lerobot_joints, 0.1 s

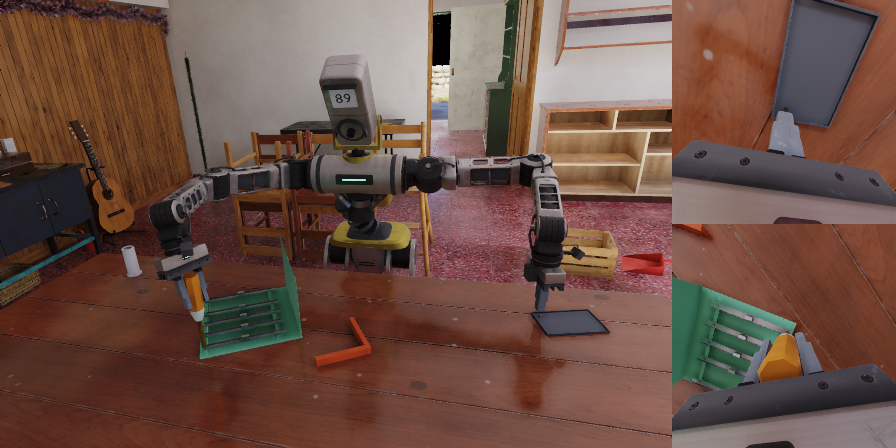R joints 99 33 -97 48 -71 83 130, 615 -269 907, 12 23 -97, 90 -44 1, 33. L joints 44 96 -57 99 -88 76 108, 329 521 797, 0 0 -100, 97 24 0, 0. Torso joints 302. Base. Camera 1347 304 1417, -89 -27 -37, -26 96 -6
{"right_j1.pos": 98.5, "right_j2.pos": 33.4, "right_j3.pos": -97.3, "right_j4.pos": 48.0, "right_j5.pos": -71.5, "right_j6.pos": 83.0, "right_j7.pos": 130.0, "right_grip.pos": 30, "left_j1.pos": 43.8, "left_j2.pos": 95.6, "left_j3.pos": -57.1, "left_j4.pos": 98.6, "left_j5.pos": -88.1, "left_j6.pos": 76.5, "left_j7.pos": 107.7, "left_grip.pos": 0, "t1.pos": 302.3, "forward.pos": 0.0, "left.pos": 0.0, "turn_left.pos": 0.0}

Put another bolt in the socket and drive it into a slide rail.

{"right_j1.pos": 98.1, "right_j2.pos": 33.3, "right_j3.pos": -97.3, "right_j4.pos": 47.7, "right_j5.pos": -71.4, "right_j6.pos": 82.8, "right_j7.pos": 129.8, "right_grip.pos": 21, "left_j1.pos": 43.9, "left_j2.pos": 95.5, "left_j3.pos": -57.0, "left_j4.pos": 98.6, "left_j5.pos": -88.1, "left_j6.pos": 76.6, "left_j7.pos": 107.7, "left_grip.pos": 0, "t1.pos": 302.1, "forward.pos": 0.0, "left.pos": 0.0, "turn_left.pos": 0.0}
